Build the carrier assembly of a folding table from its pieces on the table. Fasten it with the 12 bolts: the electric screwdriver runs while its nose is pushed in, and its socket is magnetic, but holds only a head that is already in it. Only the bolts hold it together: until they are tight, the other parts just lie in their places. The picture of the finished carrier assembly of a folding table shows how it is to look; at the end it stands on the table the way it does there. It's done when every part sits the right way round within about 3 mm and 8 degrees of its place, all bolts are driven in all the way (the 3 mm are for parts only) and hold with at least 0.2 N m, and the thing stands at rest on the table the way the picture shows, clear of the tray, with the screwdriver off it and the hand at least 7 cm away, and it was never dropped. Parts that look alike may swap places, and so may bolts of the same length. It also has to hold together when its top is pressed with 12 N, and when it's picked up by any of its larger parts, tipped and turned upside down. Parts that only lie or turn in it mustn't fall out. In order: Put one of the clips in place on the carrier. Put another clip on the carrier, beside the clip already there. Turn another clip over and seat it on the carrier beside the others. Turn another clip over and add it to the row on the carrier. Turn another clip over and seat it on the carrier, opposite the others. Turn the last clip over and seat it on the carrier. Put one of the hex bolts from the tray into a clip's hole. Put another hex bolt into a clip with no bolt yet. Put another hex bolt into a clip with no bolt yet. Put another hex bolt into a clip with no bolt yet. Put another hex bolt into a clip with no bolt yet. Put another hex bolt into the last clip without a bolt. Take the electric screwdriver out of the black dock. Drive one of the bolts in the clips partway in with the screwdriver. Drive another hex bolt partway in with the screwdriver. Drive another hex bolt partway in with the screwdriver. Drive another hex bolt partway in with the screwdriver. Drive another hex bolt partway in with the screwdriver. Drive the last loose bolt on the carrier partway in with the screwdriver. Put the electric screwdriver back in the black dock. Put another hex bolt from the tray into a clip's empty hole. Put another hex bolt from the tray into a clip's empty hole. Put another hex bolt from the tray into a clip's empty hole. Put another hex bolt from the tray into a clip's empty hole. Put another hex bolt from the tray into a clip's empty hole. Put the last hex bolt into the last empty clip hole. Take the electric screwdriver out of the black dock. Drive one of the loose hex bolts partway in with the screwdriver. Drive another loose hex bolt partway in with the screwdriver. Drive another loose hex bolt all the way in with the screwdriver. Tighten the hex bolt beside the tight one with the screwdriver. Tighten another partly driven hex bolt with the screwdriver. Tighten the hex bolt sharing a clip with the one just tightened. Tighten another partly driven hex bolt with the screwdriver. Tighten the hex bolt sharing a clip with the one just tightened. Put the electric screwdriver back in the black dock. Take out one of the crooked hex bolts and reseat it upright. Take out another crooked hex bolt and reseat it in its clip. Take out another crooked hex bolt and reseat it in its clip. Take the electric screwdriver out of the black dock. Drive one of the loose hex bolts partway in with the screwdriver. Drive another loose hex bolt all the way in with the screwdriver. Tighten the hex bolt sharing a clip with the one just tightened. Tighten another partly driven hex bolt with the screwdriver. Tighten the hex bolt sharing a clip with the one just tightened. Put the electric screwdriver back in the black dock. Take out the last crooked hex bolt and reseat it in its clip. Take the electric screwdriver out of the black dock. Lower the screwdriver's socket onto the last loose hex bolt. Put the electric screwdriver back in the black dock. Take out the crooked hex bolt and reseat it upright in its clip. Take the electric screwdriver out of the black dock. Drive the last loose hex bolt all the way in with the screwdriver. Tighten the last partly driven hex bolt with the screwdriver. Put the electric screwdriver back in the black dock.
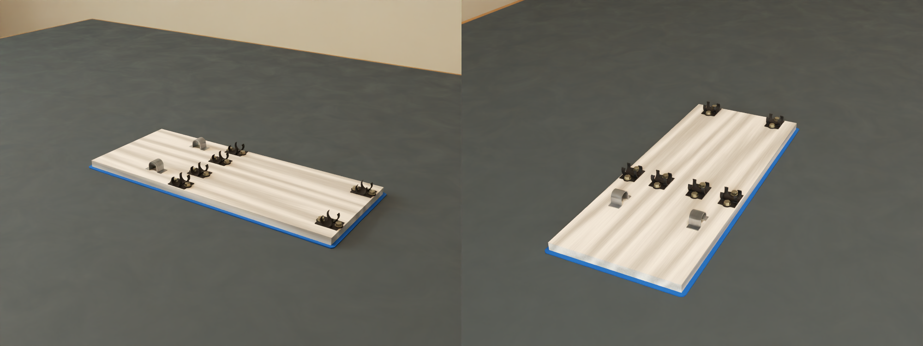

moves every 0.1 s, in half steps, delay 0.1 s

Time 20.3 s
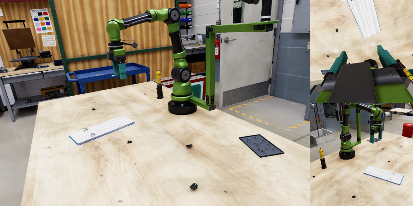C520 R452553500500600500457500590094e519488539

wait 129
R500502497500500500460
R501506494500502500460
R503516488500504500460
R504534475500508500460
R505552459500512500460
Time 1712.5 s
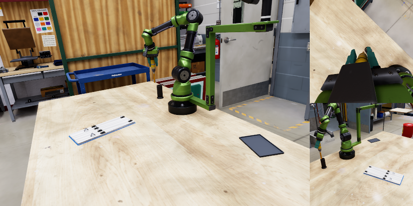C520 R491561617511590542598499479034e553492558

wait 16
R502500499
R503500498
R509500499
R518500497
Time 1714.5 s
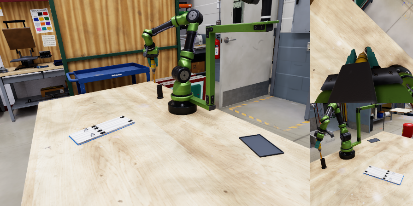C520 R492561616510590542598499479034e553492558

R524500495
R527500493
R527500493
R521502495
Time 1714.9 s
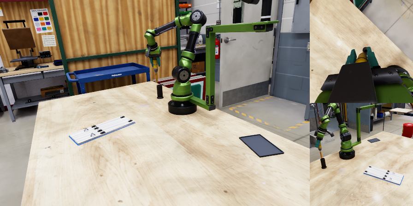C520 R497562615510590542598499479034e560494557

R512506496
R505514496
R502528499e500502510
R500542500
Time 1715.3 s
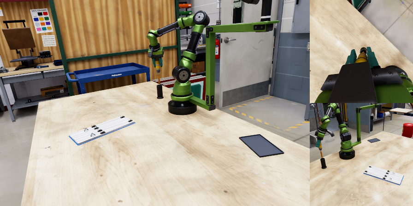C520 R499564615510590542598499479034e562495558

R499550498498500501500
R499554498
R500552500
R500546500
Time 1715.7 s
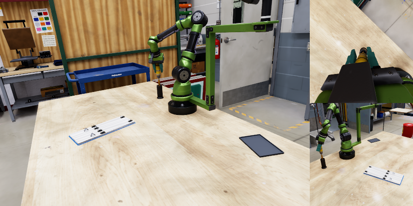C520 R499575615510590541598499479034e557494559

R499536498
R499524498
R500514500
R500510500e495500506
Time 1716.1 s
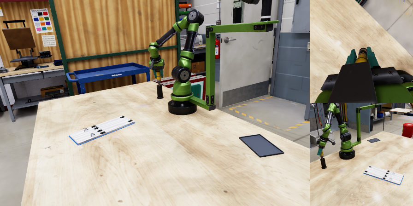C520 R499582615510590541598499479034e553492560

R500512500
R500512500
R502512499
R500512500
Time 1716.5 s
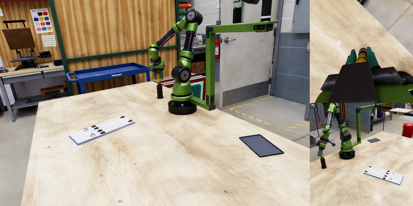C520 R499585615510590541598499479034e552492560

R500512500
R500510500
R500506500
hold
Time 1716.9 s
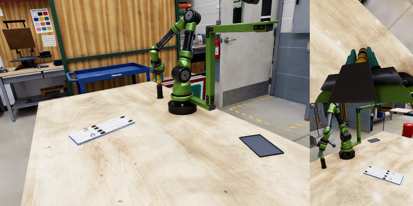C520 R499588615510591541598499479034e550491560

R500502500
hold
hold
hold
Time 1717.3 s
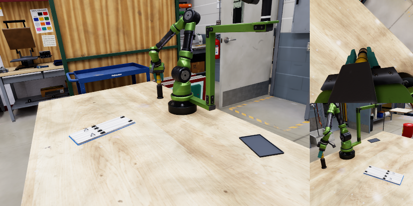C520 R499588615510591541598499479034e549491560

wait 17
R501500502500500500518
hold
hold
hold
R500500500
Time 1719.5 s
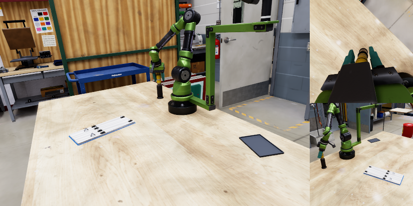C520 R499588615510591541598499479052e549491560

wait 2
R499498498
R499492496
R499478491
R497466485
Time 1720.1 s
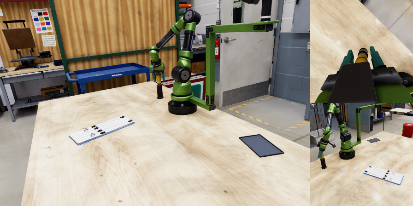C520 R499587614510591541598499479052e552492560

R495454479
R492446476e539514496
R493442473
R494444475
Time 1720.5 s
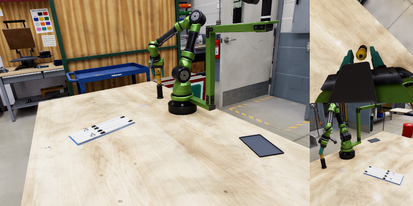C520 R498576609510590541598499479052e560495559

R495454479
R497466485
R497476492
R498480497
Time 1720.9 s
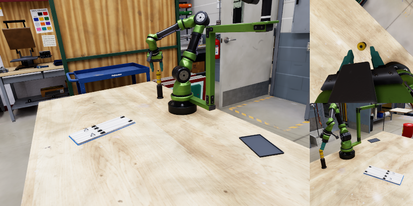C520 R497567605510591541598499479052e563496557

R496476498
R491478494500502500500
R475494483497506500500e476490508
R456512470496508501500
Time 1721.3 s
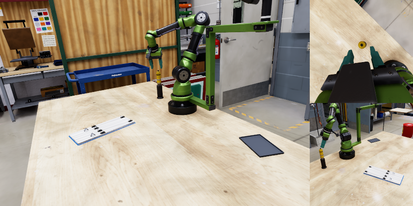C520 R495563604510591541597499478052e561495558

R438522459494510502500
R428528451492512503466
R424530446492512503500
R425530443491512504500
